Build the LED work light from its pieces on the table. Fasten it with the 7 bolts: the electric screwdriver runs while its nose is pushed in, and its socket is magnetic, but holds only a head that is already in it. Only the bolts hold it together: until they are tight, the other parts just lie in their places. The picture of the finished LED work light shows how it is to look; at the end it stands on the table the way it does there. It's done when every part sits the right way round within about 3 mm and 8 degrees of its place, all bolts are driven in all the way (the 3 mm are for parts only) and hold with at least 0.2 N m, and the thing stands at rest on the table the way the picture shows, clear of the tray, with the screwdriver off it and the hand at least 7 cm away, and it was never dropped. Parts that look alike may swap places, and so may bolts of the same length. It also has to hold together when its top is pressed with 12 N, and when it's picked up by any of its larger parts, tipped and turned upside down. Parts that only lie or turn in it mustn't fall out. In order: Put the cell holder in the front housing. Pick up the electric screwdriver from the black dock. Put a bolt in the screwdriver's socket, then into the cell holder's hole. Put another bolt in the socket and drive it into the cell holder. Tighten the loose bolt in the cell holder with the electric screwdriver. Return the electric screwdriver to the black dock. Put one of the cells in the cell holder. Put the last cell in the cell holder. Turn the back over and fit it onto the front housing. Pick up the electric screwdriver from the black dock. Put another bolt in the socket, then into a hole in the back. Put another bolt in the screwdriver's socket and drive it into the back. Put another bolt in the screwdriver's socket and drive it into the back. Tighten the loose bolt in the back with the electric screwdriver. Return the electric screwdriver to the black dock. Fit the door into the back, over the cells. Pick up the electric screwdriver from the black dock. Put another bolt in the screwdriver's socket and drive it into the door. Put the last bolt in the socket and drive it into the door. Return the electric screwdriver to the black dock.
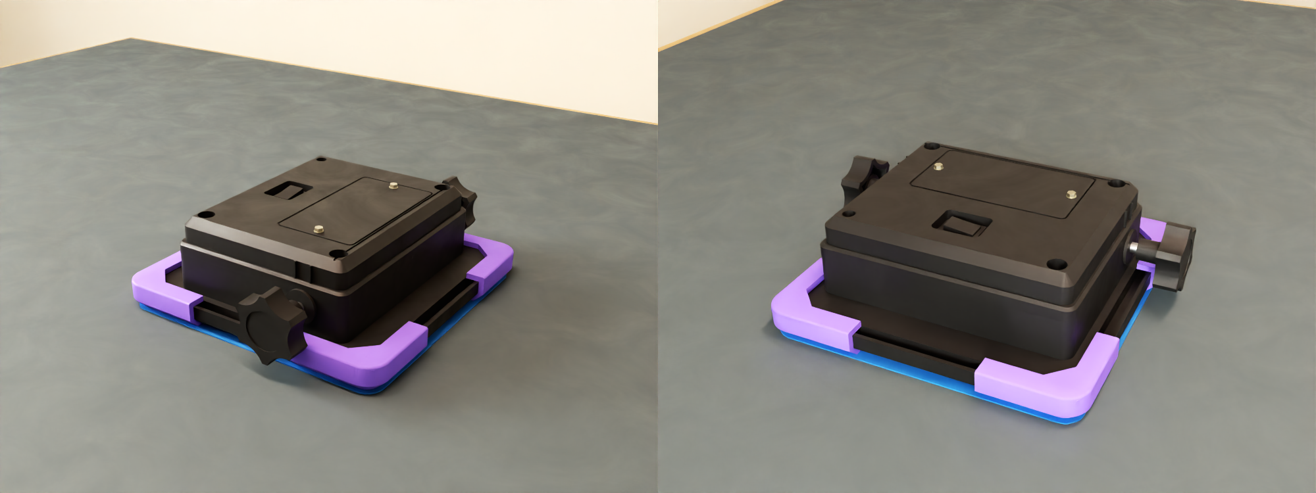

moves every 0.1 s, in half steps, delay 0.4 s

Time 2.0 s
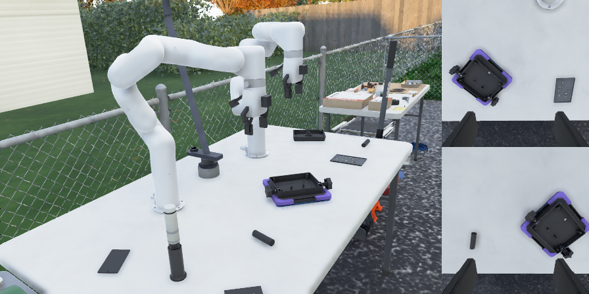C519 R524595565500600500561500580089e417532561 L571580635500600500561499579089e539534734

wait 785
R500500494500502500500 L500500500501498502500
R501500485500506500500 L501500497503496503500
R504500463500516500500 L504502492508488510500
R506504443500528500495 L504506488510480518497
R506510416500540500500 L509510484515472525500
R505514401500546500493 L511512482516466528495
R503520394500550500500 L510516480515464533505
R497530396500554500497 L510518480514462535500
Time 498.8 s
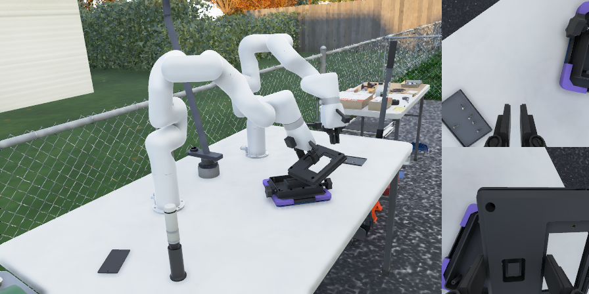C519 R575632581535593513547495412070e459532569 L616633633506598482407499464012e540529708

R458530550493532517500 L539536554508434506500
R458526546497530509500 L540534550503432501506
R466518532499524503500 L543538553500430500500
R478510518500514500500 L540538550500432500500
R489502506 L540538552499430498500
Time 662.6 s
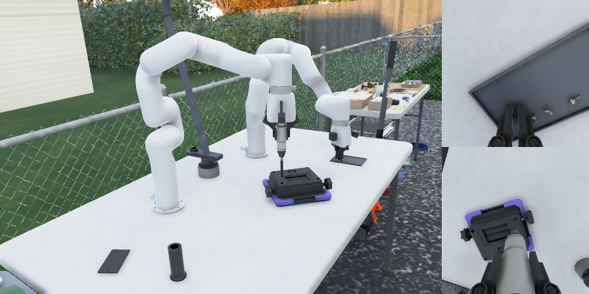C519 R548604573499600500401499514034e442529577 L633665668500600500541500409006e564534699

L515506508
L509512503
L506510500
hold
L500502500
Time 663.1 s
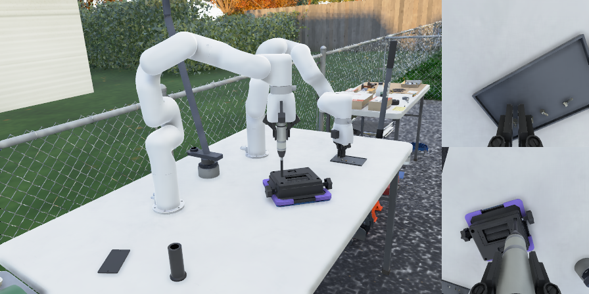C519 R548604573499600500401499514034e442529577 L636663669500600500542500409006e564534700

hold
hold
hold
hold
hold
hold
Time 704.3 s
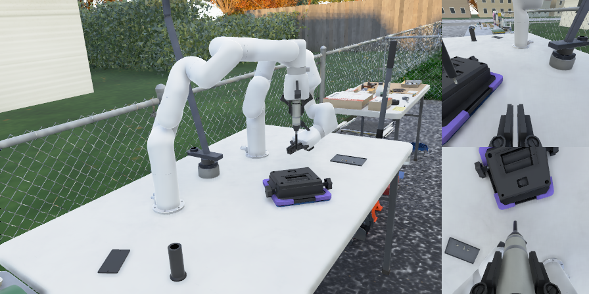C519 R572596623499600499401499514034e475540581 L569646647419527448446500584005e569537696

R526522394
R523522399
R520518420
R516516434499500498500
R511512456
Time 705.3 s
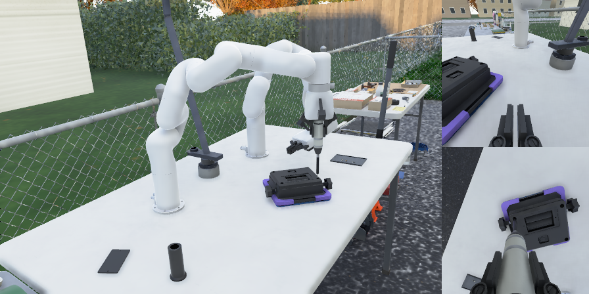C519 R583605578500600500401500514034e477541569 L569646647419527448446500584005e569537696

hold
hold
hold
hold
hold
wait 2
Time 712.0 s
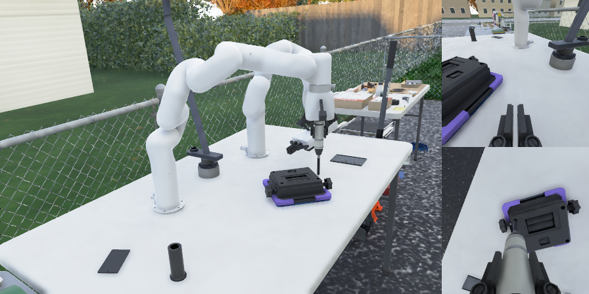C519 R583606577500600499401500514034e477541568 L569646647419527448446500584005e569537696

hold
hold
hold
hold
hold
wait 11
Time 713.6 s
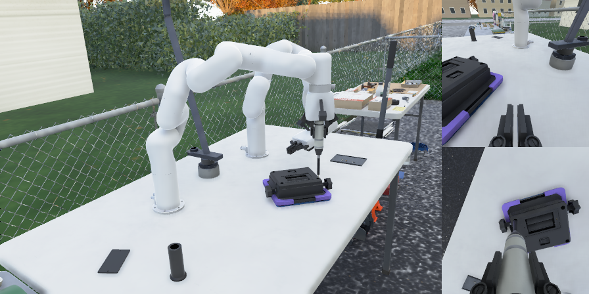C519 R583606577500600499401500514034e477541568 L569646647419527448446500584005e569537696

hold
R500500500
R501504502
R499510503
R499516503
R500514500
R500508500
R500504500
R500500500
hold
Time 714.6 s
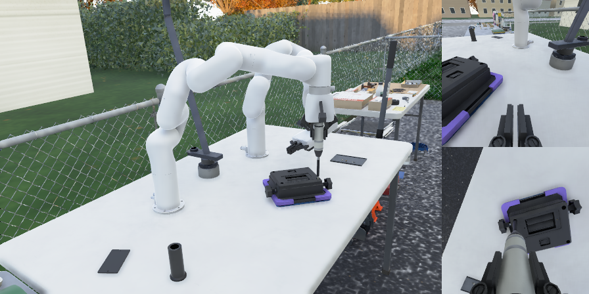C519 R583608578500600499401500514034e477541568 L569646647419527448446500584005e569537696

hold
hold
hold
hold
hold
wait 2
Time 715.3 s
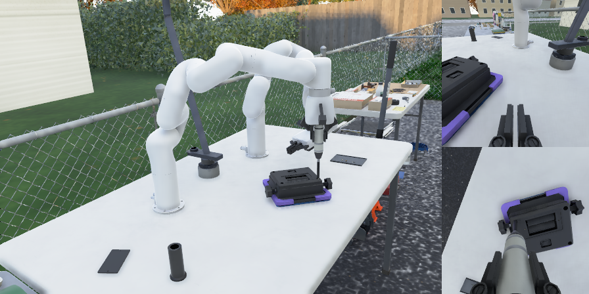C519 R583610578500600499401500514034e477541568 L569646647419527448446500584005e569537696

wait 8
R501500502
R501502502
R499504503
hold
R499500498
hold
hold
R500500500
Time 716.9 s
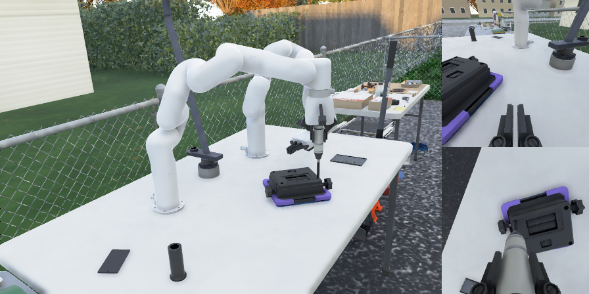C519 R583610578500600499401500514034e477541568 L569646647419527448446500584005e569537696

hold
hold
hold
hold
R500498500
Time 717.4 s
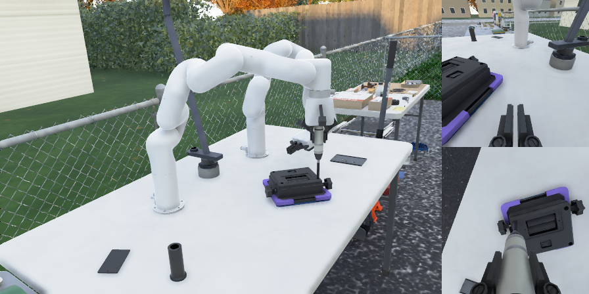C519 R583611578500600499401500514034e477541568 L569646647419527448446500584005e569537696

hold
hold
hold
hold
hold
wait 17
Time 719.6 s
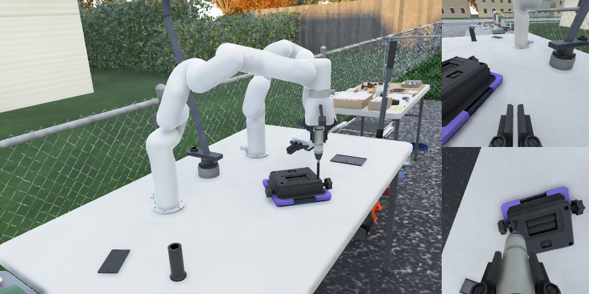C519 R583611578500600499401500514034e477541568 L569646647419527448446500584005e569537696

hold
hold
hold
hold
hold
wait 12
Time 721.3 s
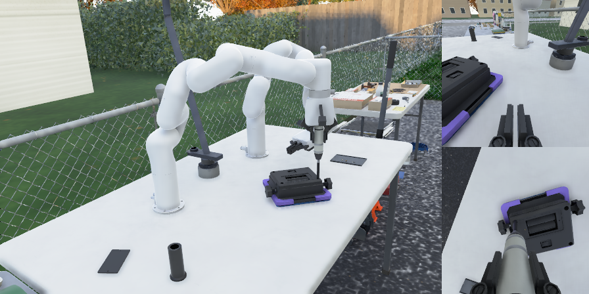C519 R583611578500600499401500514034e477541568 L569646647419527448446500584005e569537696

hold
hold
hold
hold
hold
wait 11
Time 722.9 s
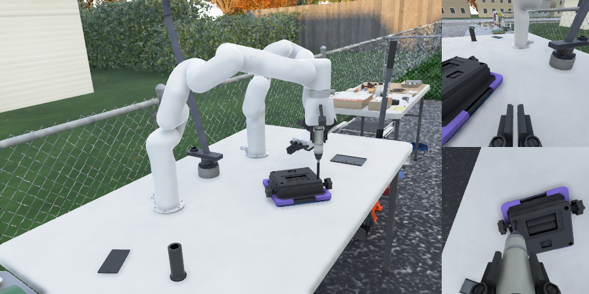C519 R583611578500600499401500514034e477541568 L569646647419527448446500584005e569537696

hold
hold
hold
hold
hold
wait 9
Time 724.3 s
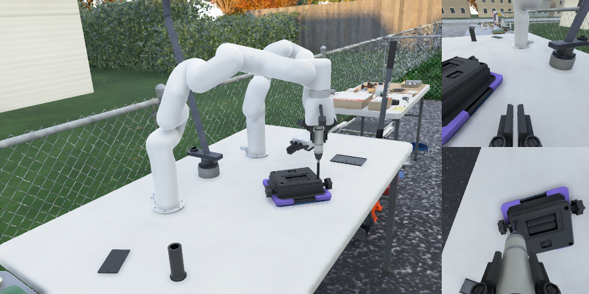C519 R583611578500600499401500514034e477541568 L569646647419527448446500584005e569537696

hold
hold
hold
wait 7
L502500499499500498500
R500500500 L508498499503498495500
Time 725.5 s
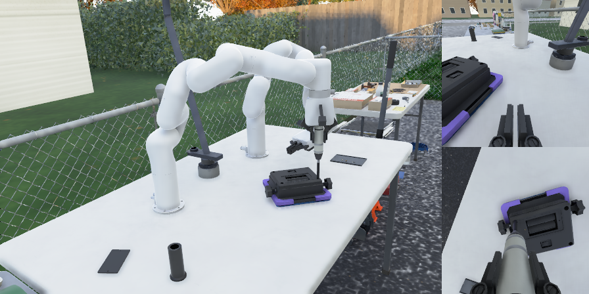C519 R583611578500600499401500514034e477541568 L569646647419527448446500584005e569537696

R500504500 L516498499506492492500
R500508500 L534496501512482485500
R500514500 L549496503520472477500
R500518500 L568498501528464470500
R500522500 L570500502535458467500
R500518500 L575502503541454465500
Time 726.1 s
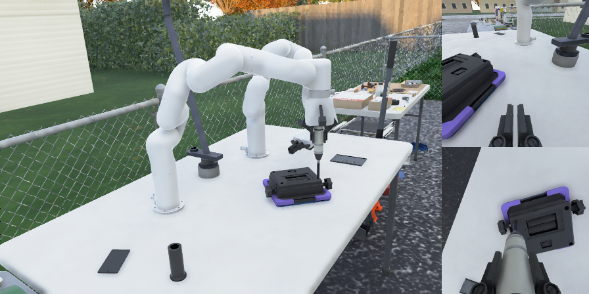C519 R583611578500600499401500514034e477541568 L573645647424533445441500581005e565535697

R500504500 L573504503546452466504
R500502500 L562508503547454470500
R500502500 L558508504550452473500
R498504501 L551510506554452478500
R497508499 L548508505555452482500
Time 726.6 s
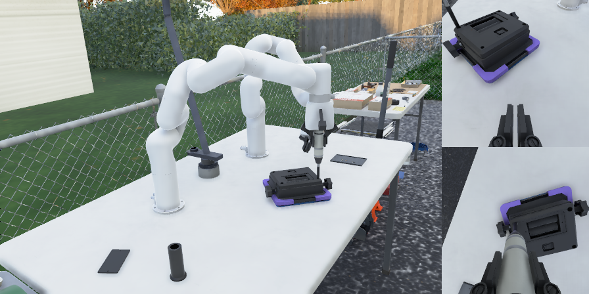C519 R583615578500600499401500514034e478541568 L589646648456566439418498558005e546529702

R496512499 L546506504554452486500
R497514499 L543506503554450491500
R498514501 L541506503552448498500
R498516501 L537506503545446502500
L537506504537440504500
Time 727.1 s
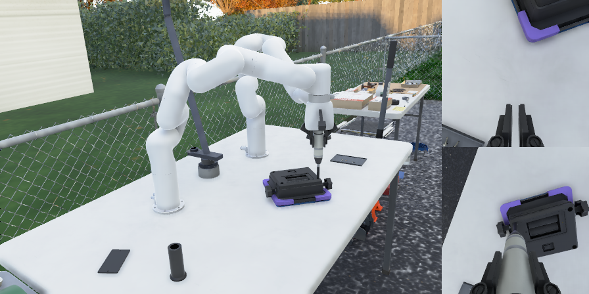C519 R583615578500600499401500514034e477541568 L603648650491593465402497518008e531529704

L534506506527436506500
L531504504516432505500
R498514501 L528504501509430503500
L525504500505428503500
L528506501503426501500
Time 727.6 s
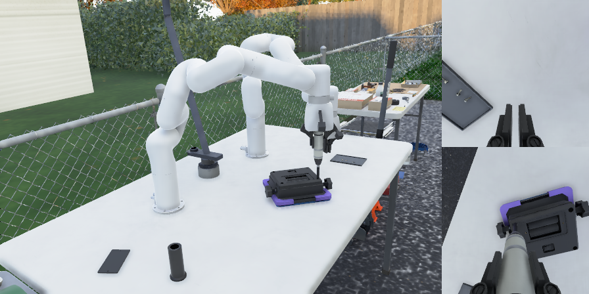C519 R583616578500600499401500514034e477541568 L614649651497600504407499463008e543529698

L527506499500428500500
R498514501 L525508500500428500500
L525504500500428500500
L526504502500428500500
L525504500500428500500
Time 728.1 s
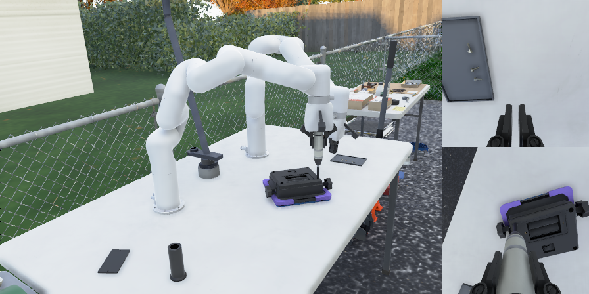C519 R583616578500600499401500514034e477541568 L621650651493600505443500418008e551530697

L523506501500428500500
R497514499 L523506499500428500500
L523506501500428500500
L523504501500426500500
L522504501499428498500e510504505
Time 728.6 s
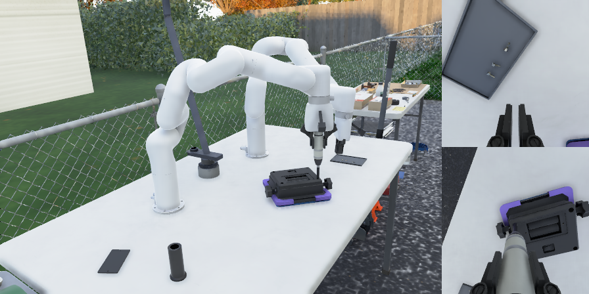C519 R583616578500600499401500514034e477541568 L627652651491600500505500400008e557532697

R498514501 L522504501500428500500
L522506501500426500500
L523504499500426500500
R498514501 L521504499500428500500
L522504501500428500500
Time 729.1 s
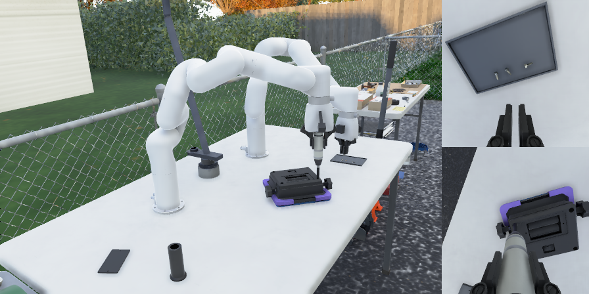C519 R583616578500600499401500514034e477541568 L633653651493600495564500423008e560533697

L523504499500428500500
R498514501 L523504501502428499500
L522504501502428499500
L522504501499428498500
R498514501 L522506503499428498500
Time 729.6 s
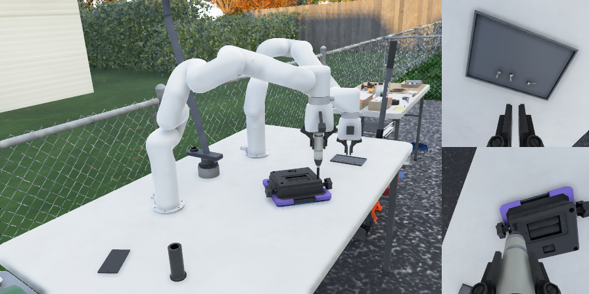C519 R583617578500600499401500514034e477541568 L639654652498600492598501478008e563534697

L522506501500428500500
L522506501500432500500
R496514499 L517504501500440500500
L513504502500452500500
L508502499500470500500
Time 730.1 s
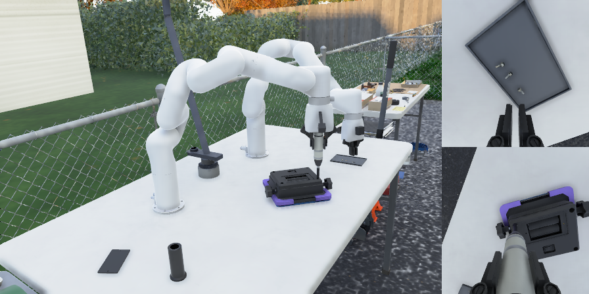C519 R583617578500600499401500514034e477541568 L644655652503600492591500541008e565535695

R498514501 L506502500500482500500
hold
hold
hold
hold
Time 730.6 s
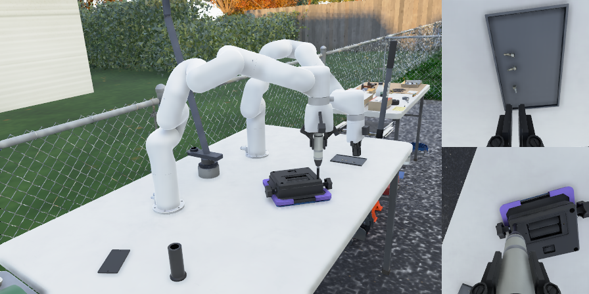C519 R583617578500600499401501514034e477541568 L648656652506600494565500576008e566536692

hold
hold
hold
hold
hold
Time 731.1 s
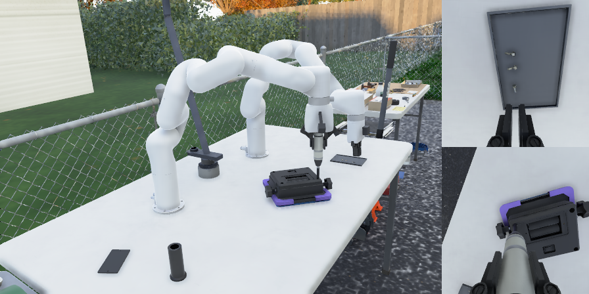C519 R583617578500600499401500514034e477541568 L648656652506600494564500577008e566536692

hold
hold
hold
hold
hold
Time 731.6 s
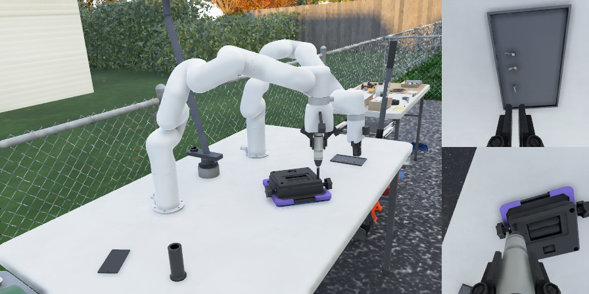C519 R583617578500600499401500514034e477541568 L648656652506600494564500577008e566536692

hold
hold
hold
hold
hold
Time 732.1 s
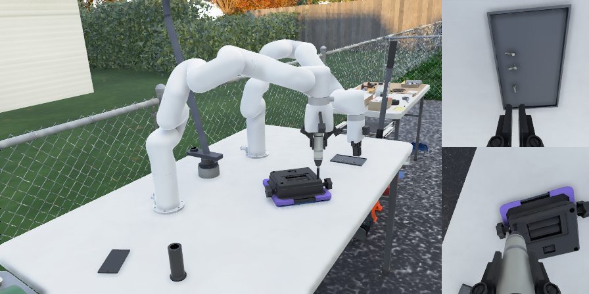C519 R583617578500600499401500514034e477541568 L648656652506600494564500577008e566536692

hold
hold
hold
hold
hold
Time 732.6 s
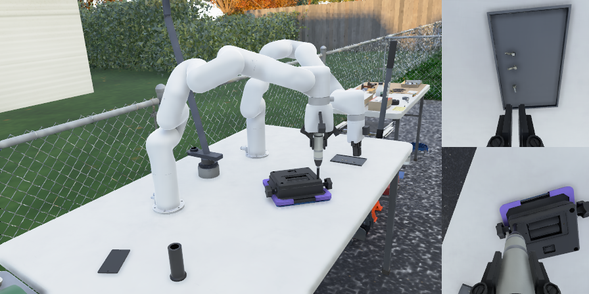C519 R583617578500600499401500514034e477541568 L648656652506600494564500577008e566536692

hold
hold
hold
hold
hold
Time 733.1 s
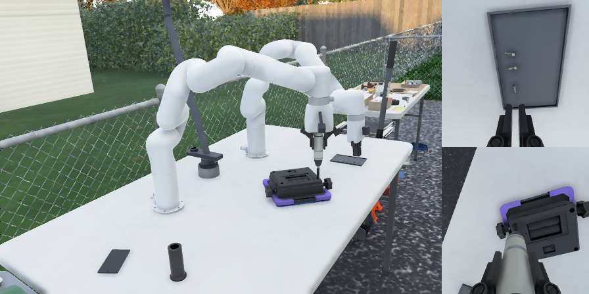C519 R583617578500600499401500514034e477541568 L648656652506600494564500577008e566536692

hold
hold
hold
hold
hold
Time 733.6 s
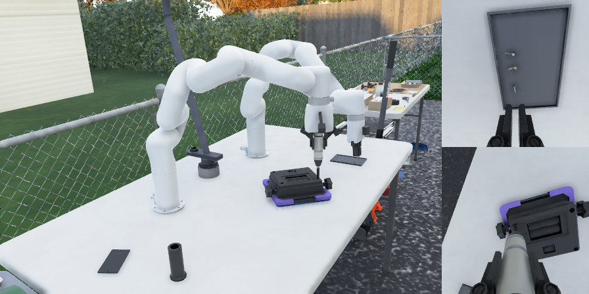C519 R583617578500600499401500514034e477541568 L648656652506600494564500577008e566536692

hold
hold
hold
hold
hold
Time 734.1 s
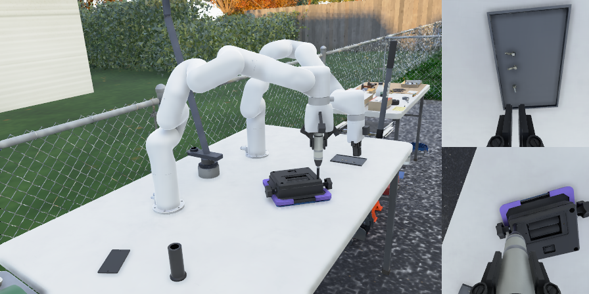C519 R583617578500600499401500514034e477541568 L648656652506600494564500577008e566536692

hold
hold
hold
hold
hold
